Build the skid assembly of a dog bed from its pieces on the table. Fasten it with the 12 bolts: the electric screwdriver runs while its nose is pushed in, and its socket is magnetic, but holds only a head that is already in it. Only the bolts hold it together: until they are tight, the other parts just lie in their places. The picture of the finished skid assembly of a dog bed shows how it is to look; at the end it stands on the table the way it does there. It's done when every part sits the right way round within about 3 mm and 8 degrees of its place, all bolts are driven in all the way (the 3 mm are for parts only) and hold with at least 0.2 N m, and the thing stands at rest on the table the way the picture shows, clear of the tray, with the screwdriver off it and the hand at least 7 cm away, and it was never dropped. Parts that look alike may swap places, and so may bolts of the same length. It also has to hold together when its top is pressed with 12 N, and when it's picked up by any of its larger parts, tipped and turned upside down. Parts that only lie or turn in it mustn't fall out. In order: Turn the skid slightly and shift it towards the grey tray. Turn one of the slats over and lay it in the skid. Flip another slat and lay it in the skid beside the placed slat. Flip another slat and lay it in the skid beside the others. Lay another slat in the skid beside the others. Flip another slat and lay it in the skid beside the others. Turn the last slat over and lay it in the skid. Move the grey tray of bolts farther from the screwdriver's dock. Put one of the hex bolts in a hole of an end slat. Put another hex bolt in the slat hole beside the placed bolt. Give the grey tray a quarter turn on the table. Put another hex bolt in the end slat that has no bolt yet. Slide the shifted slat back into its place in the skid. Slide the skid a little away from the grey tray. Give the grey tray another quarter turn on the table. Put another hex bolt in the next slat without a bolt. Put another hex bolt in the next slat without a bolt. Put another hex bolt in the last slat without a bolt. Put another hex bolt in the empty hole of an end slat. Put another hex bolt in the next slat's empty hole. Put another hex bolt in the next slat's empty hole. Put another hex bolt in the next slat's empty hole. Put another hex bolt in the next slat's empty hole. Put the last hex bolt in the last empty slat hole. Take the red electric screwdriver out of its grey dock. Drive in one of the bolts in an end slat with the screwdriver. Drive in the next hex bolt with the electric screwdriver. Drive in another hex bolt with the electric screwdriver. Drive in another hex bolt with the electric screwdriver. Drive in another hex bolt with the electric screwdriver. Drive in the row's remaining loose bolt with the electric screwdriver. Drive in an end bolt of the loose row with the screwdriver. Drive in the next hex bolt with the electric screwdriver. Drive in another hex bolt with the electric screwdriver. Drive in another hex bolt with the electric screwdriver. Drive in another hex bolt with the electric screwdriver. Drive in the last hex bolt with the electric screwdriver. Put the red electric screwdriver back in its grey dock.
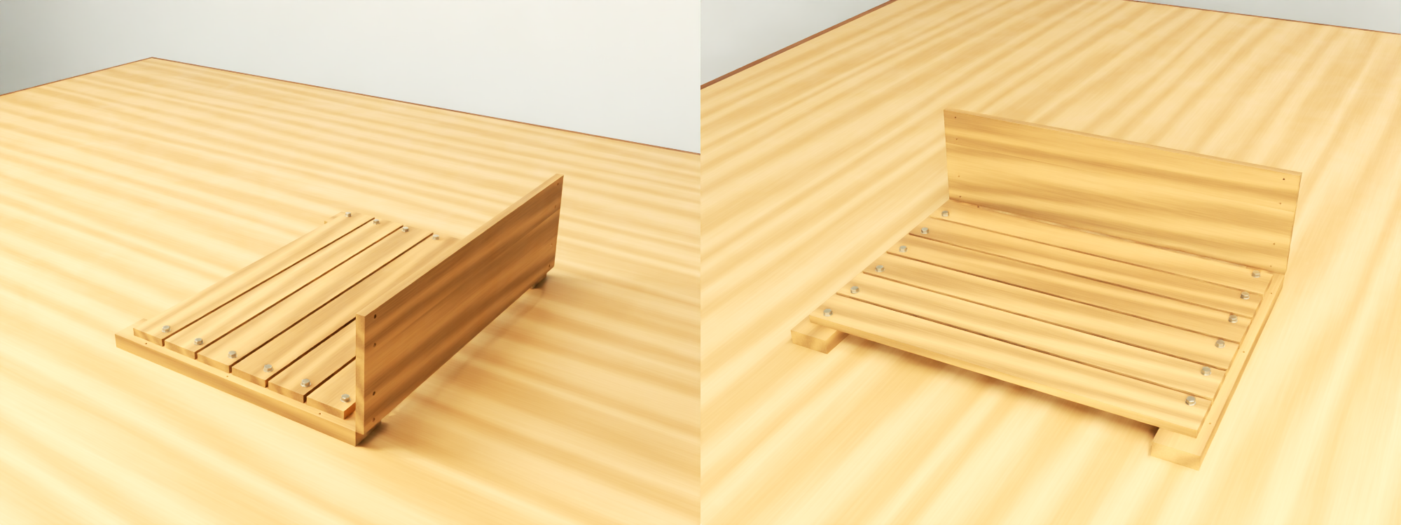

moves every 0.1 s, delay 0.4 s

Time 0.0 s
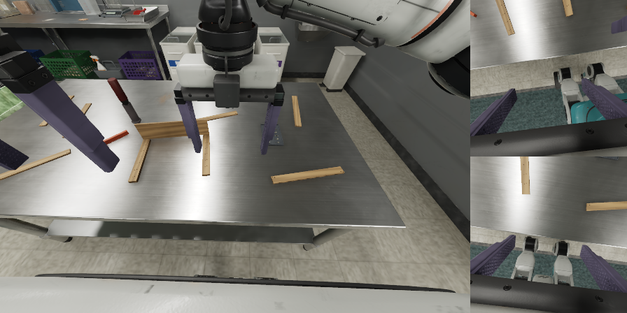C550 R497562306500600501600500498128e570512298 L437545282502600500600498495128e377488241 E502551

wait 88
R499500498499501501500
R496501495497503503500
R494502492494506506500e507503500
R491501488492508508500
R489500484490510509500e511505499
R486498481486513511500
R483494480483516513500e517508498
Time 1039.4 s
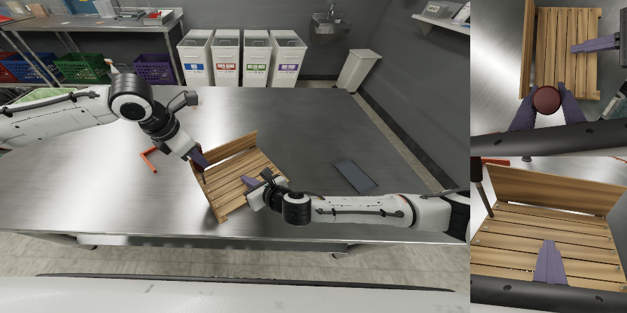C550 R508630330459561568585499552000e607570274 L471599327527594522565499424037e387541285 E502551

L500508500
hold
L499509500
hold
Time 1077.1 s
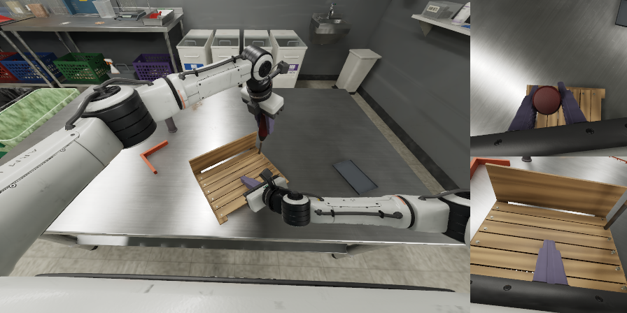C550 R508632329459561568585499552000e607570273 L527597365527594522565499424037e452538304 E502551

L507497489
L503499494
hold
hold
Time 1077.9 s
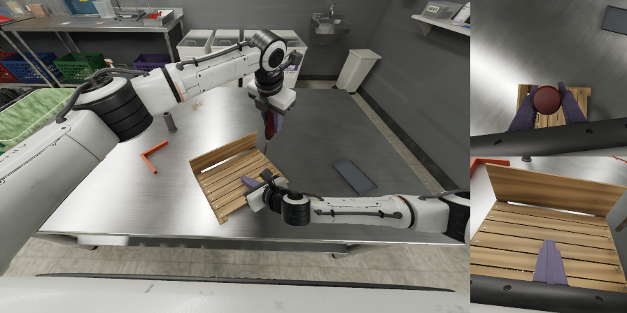C550 R508632329459561568585499552000e607570273 L531591358527594522565499424037e452536305 E502551

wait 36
L500504500
L501509500
L501512500
L500513500
L500511500
L500509500
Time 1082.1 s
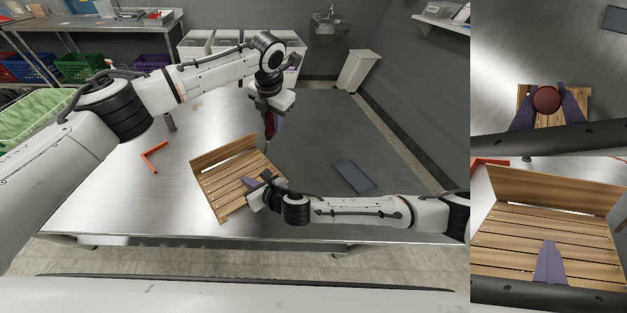C550 R508632329459561568585499552000e607570273 L531593358527594522565499424037e452537305 E502551

L500507500
L500508500
L500510500e500502500
L500509500
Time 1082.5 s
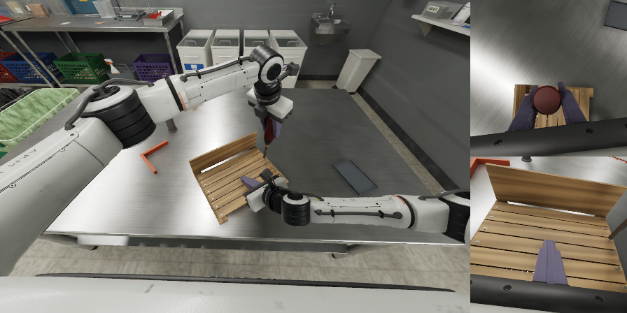C550 R508632329459561568585499552000e607570273 L532598358527594522565499424037e452539305 E502551

L500509500
hold
hold
hold
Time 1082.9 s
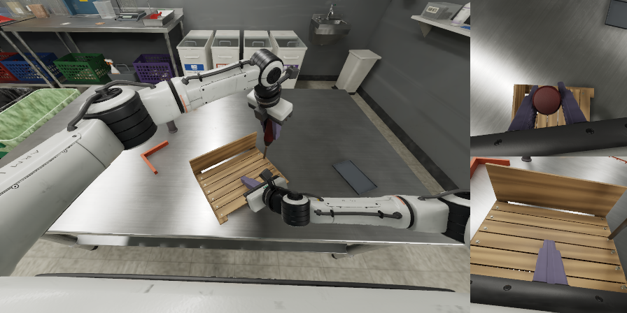C550 R508632330459561568585499552000e607571273 L532599359527594523565500424037e452540305 E502551

hold
hold
hold
hold
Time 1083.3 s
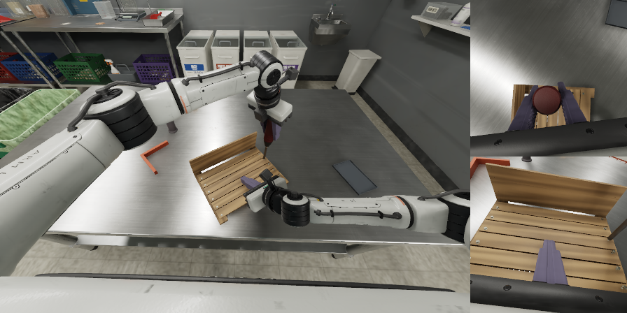C550 R508632330459561568585499552000e607571273 L532600358527594522565499424037e452540305 E502551

hold
L500506501
hold
L500506501
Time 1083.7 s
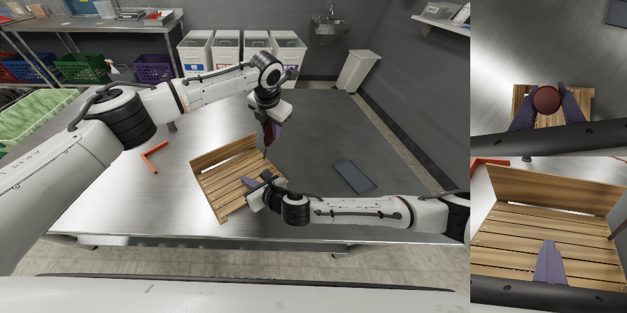C550 R508632330459561568585499552000e607571273 L532600358527594522565499424037e452540305 E502551

L499507500
hold
hold
L500507501
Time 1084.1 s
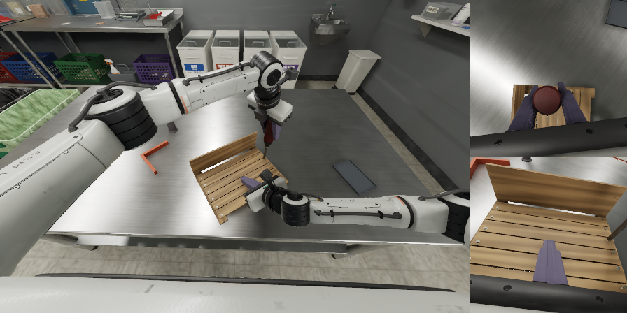C550 R508632330459561568585499552000e607571273 L532600358527594522565499424037e452540305 E502551

hold
L500508500
hold
hold
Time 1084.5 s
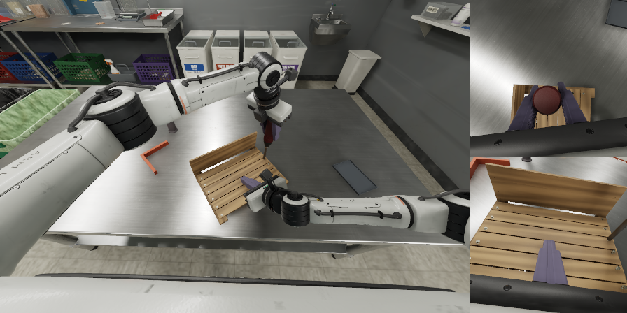C550 R508632330459561568585499552000e607571273 L532600358527594522565499424037e452540305 E502551

L500508501
hold
L500509501
hold
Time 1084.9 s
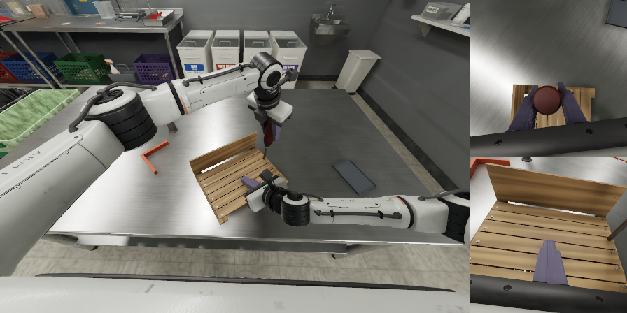C550 R508632330459561568585499552000e607571273 L532600358527594522565499424037e452540305 E502551

L500509500
hold
hold
hold
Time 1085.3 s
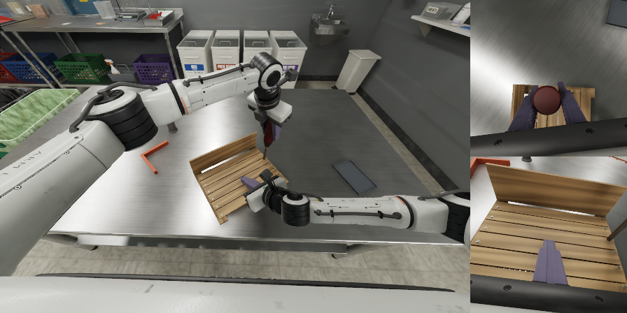C550 R508632330459561568585499552000e607571274 L532601359527594522565499424037e453540305 E502551

hold
hold
hold
hold
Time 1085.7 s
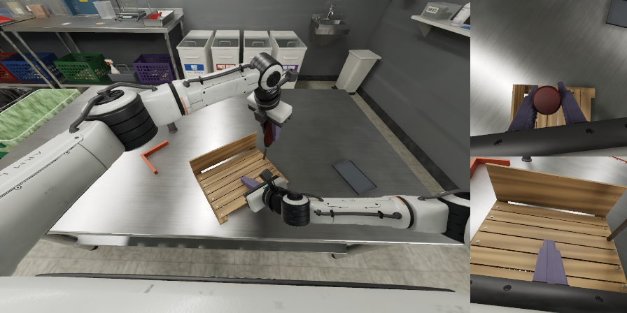C550 R508632330459561568585499552000e607571274 L532601358527594522565499424037e452541305 E502551

hold
hold
hold
hold
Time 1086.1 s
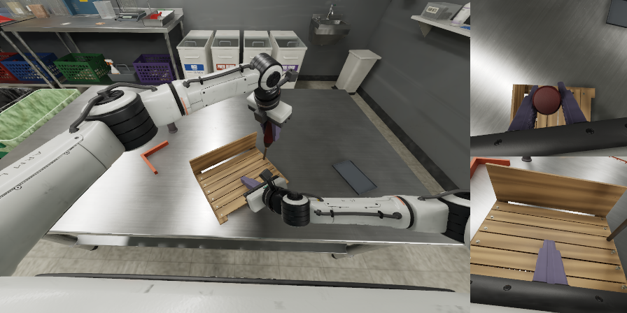C550 R508632330459561568585499552000e607571274 L532601359527594522566499425037e452541305 E502551

hold
hold
hold
hold
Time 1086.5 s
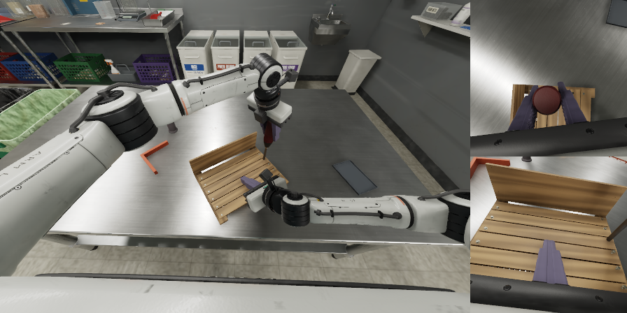C550 R508632330459561568585499552000e607571274 L532601358527594522565499424037e452541305 E502551

L500505501
L500502501
L500497500
L500493499
L501487499
L502479497
L505480491
L508485486
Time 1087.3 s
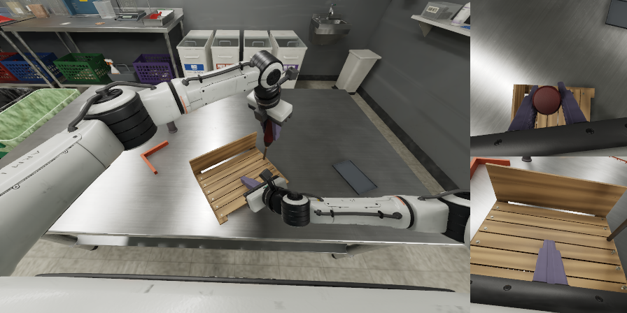C550 R507632329459561568585499552000e607571273 L532600358527594522565499424037e452540304 E502551

L509491486
L508497488
L505499493
hold
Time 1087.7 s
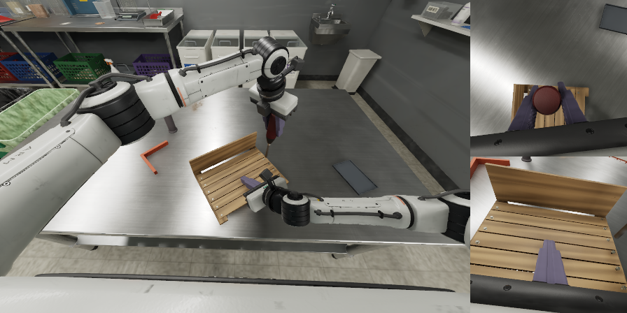C550 R508632329459561568585499552000e607571273 L534592354527594522565499424037e452536305 E502551

hold
hold
hold
hold
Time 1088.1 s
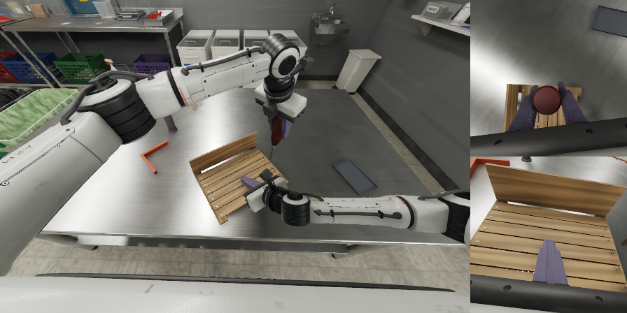C550 R508632329459561568585499552000e607571273 L536591351527594522565499424037e453536304 E502551

hold
hold
hold
hold
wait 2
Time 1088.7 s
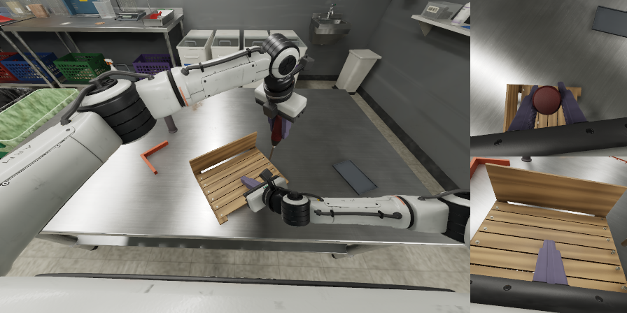C550 R508632329459561568585499552000e607571273 L536591351527594522565499424037e453536304 E502551

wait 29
L500500500
L500505500e499499500
L499510500
L499513500
L500514501
L500511501
L500508500
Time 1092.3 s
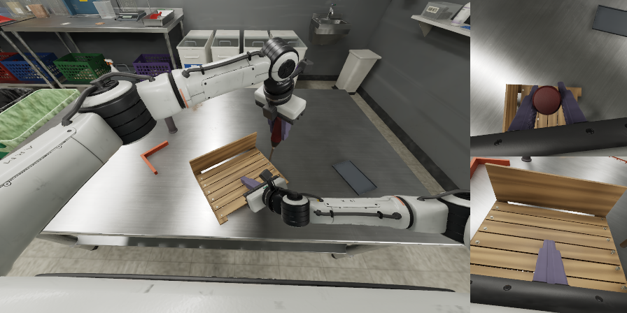C550 R508633329459561568585499552000e607571273 L536594351527594522565499424037e453537305 E502551

L500506500
L500509500
L500508501
L500508501
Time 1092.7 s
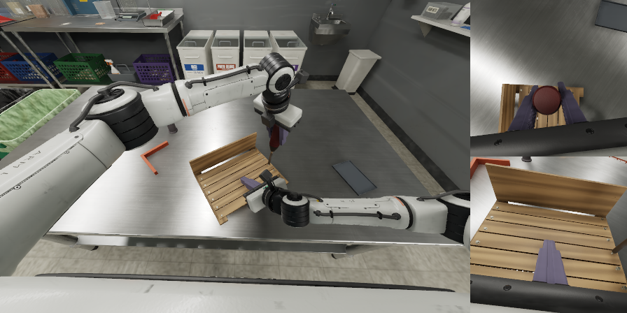C550 R508633329459561568585499552000e607571273 L536599351527594522565499424037e453540304 E502551

hold
hold
hold
hold
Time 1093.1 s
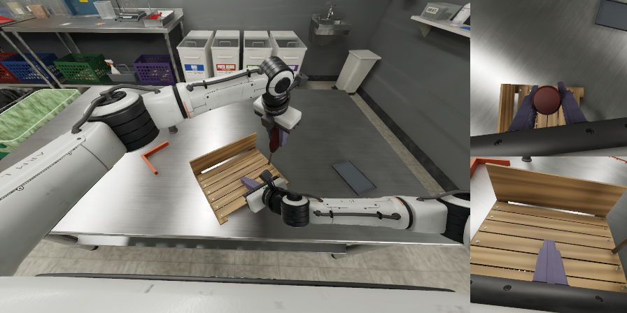C550 R508633330459561568585499552000e607571273 L536601351527594522565499424037e453541304 E502551

hold
hold
hold
hold
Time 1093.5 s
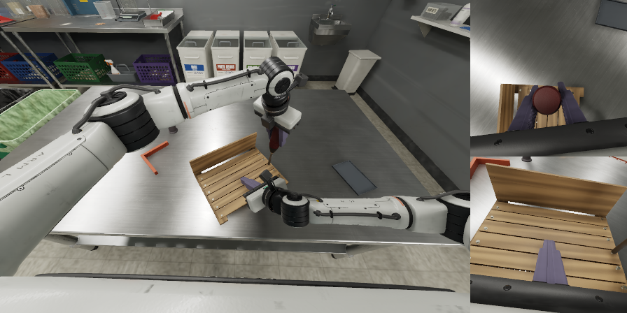C550 R508633330459561568585499552000e607571273 L536601351527594522565499424037e453541304 E502551

hold
L500506501
hold
L500507501
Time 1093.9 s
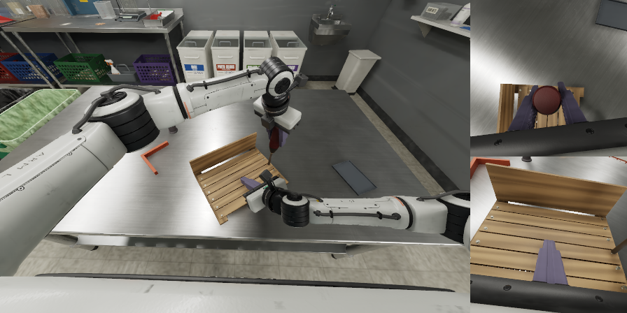C550 R508633330459561568585499552000e607571273 L536601351527594522565499424037e453541304 E502551

hold
hold
L500507500
hold
